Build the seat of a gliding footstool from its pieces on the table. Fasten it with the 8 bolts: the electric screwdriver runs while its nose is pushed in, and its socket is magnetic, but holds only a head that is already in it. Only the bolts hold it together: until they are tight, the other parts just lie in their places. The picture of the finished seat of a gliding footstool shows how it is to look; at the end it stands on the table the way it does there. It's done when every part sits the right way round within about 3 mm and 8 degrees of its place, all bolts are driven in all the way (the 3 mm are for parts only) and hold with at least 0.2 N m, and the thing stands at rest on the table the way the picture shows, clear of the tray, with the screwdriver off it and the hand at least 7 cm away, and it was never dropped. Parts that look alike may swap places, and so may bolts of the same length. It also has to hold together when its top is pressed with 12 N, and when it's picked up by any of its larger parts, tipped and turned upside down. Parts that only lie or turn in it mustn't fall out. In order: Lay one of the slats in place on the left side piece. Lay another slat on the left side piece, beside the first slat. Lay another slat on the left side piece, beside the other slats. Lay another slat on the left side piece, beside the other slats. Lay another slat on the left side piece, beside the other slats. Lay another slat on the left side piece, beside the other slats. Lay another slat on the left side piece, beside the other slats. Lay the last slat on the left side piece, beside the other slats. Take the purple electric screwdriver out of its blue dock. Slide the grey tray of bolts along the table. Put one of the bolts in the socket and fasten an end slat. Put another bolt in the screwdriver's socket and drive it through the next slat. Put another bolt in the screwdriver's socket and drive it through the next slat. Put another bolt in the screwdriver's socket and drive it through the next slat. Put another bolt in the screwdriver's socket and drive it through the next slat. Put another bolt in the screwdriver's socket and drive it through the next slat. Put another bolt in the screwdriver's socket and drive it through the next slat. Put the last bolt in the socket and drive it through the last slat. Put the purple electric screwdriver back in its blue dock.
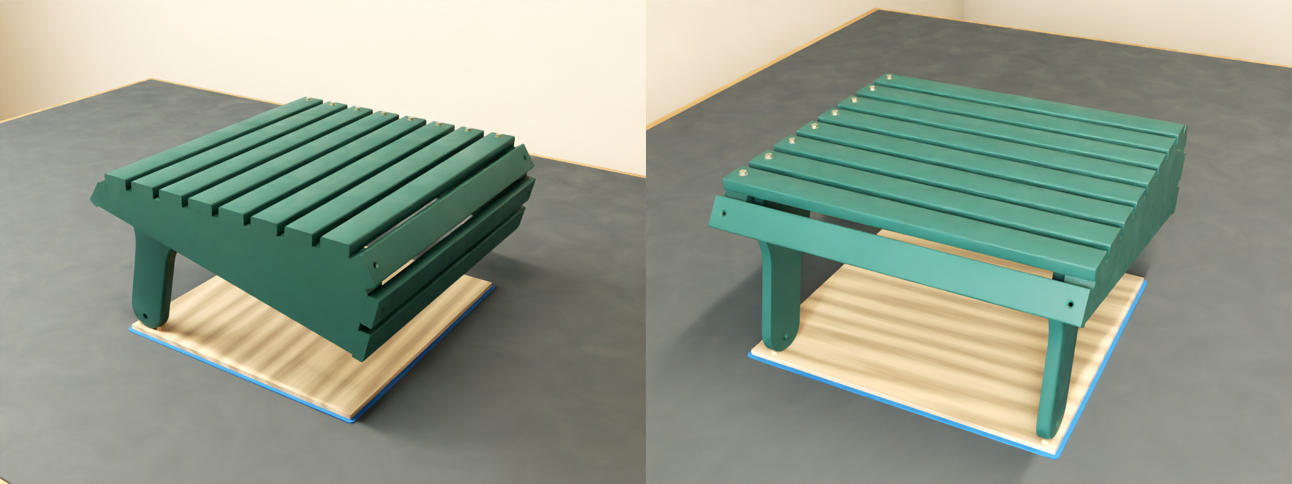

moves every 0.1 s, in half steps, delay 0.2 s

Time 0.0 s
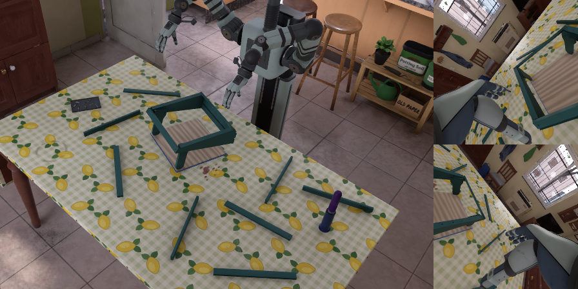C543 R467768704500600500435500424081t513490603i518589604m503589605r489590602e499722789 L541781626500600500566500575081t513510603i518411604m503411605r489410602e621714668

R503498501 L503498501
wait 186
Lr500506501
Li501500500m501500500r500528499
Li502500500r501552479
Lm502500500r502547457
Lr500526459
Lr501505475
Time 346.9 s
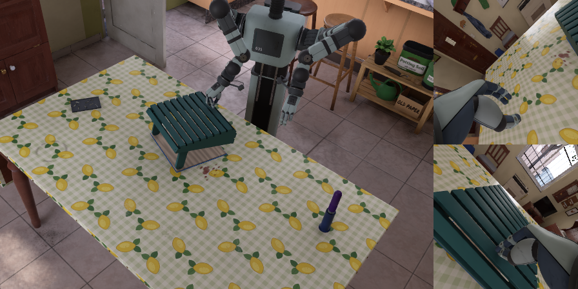C543 R522810650499600500414499449000t512539603i519541605m505540604r492536547e523707687 L598789606500600500535500594031t513482604i520439605m505439605r492466555e660704654

Ri498494497
Ri498493497m499494497
Rt502513494i498492496
hold
hold
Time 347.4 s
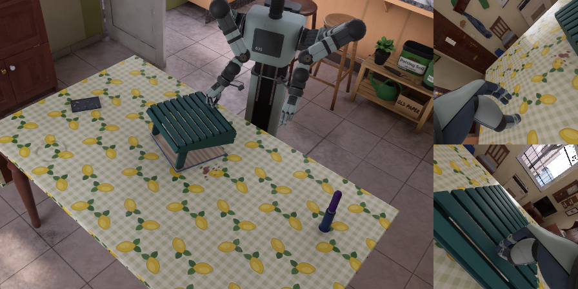C543 R522810650499600500414499449000t512540603i520541605m504540604r492536547e523707687 L598789606500600500535500594031t513482604i520439605m505439605r492466555e660704654

hold
Rt502512495m500494496
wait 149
R499494503
R499484503
R499472503
R497464504
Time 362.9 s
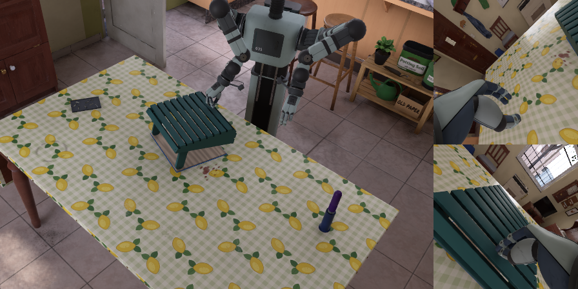C543 R522810650499600500414499449000t513540603i520541605m505540604r492536547e523706687 L598789606500600500535500594031t513482604i520439605m505439605r492466555e660704654

R497460504
R499464503
R500472500
R500484500
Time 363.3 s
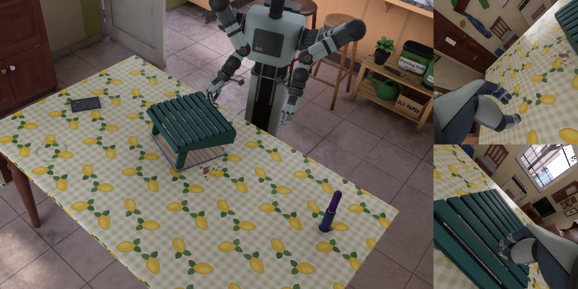C543 R522802651499600500414499449000t513540603i520541605m505540604r492536547e522702692 L598789606500600500535500594031t513482604i520439605m505439605r492466555e660704654

hold
hold
hold
hold
hold
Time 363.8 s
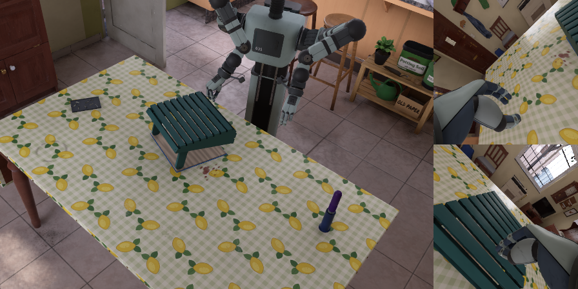C543 R522800650499600500414499449000t513540603i520541605m505540604r492536547e522699694 L598789606500600500535500594031t513482604i520439605m505439605r492466555e660704654

B504499494
B512497481
B523495463
B533492448
B540490437
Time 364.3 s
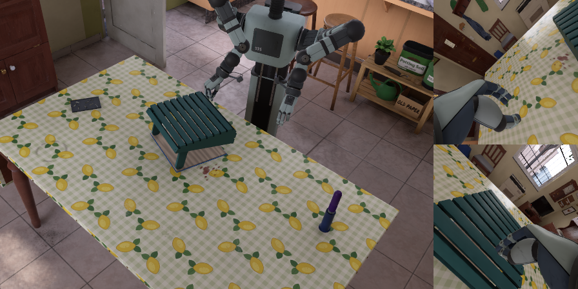C543 R520799651499600499413499451000t513540603i520541605m505540604r492536547e520699694 L595789605499600500537500593031t513482604i520439605m505439605r492466555e657704650

B544489431
B543489431
B540489437
B533491447
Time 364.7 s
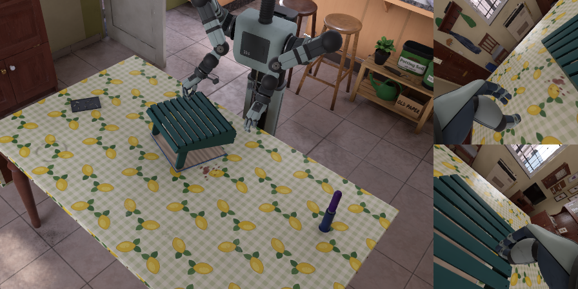C543 R491800652500600500405500469000t513540603i520541605m505540604r492536547e503700695 L555790592500600501555499584031t513482604i520439605m505439605r492466555e630704628

B524494462
B512497479
hold
hold
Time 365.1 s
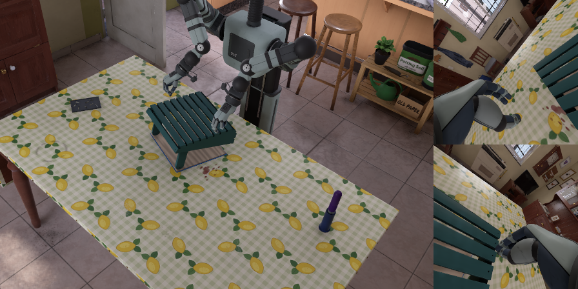C543 R472800657500600500401500483000t513540603i520541605m505540604r492536547e488699698 L527790589500600500566500575031t513482604i520439605m505439605r492466555e604704613

hold
hold
hold
hold
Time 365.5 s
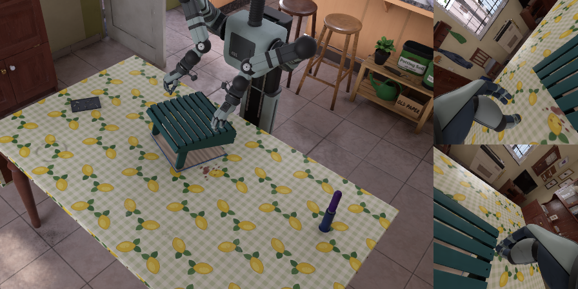C543 R473799658499600500401499483000t513540603i520541605m505540604r492536547e487699699 L528789590499600500566500575031t513482604i520439605m505439605r492466555e602704612

hold
hold
hold
hold
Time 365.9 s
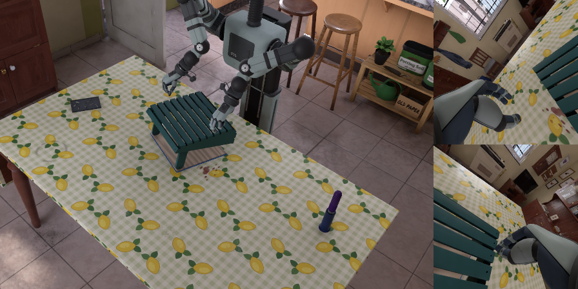C543 R472800657499600500401499483000t513540603i520541605m505540604r492536547e487699698 L527789589500600500566500575031t513482604i520439605m505439605r492466555e602704612

hold
hold
hold
hold
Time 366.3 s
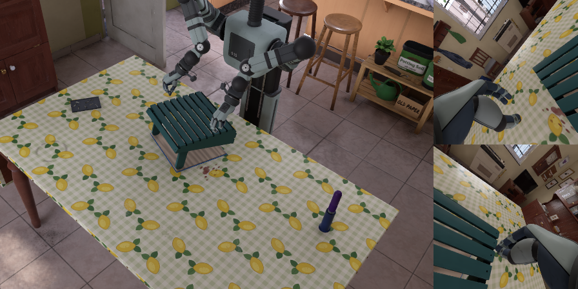C543 R472800657499600500401499483000t513540603i520541605m505540604r492536547e487699698 L527789589500600500566500575031t513482604i520439605m505439605r492466555e602704612

hold
hold
hold
hold
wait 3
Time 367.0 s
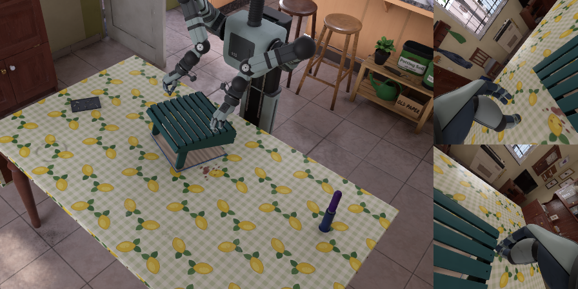C543 R472800657499600500401499483000t513540603i520541605m505540604r492536547e487699698 L527789589500600500566500575031t513482604i520439605m505439605r492466555e602704612

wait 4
Lt500502501i500497501m500498500r500500501
Lt500510502i500488502m500493501r500501508
Lt500519501i499479501m499483502r499497527
Lt500523498i498478498m499477500r497471544
Lt500519497i498484497m498479499r497447537
Lm499487498r497453519
Lt500505499r501470502
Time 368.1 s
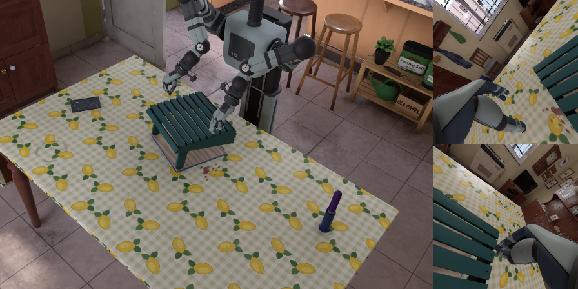C543 R472800657499600500401499483000t513540603i520541605m505540604r492536547e487699698 L527789590500600500566500575066t513500606i519419607m504423607r491463584e602704612

Lr501487498
hold
hold
hold
